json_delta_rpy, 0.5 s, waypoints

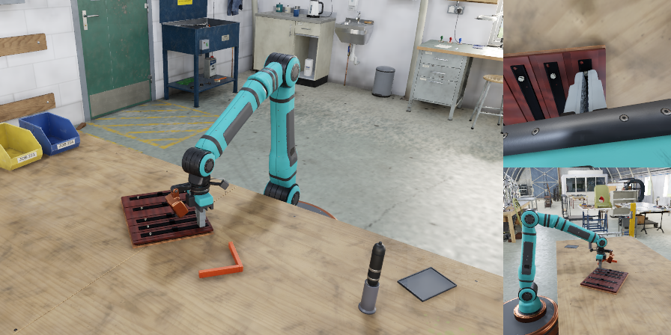R 658 3 38, -3 3 -100, 46 89 1, 6. Base. Camera 1671 807 858, -77 -47 -43, -54 84 5

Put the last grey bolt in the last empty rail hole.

{"arm": {"position": {"x": -6.3, "y": -3.2, "z": -1.2}, "rotation": {"roll": 0.2, "pitch": 0.2, "yaw": -61.8}}}
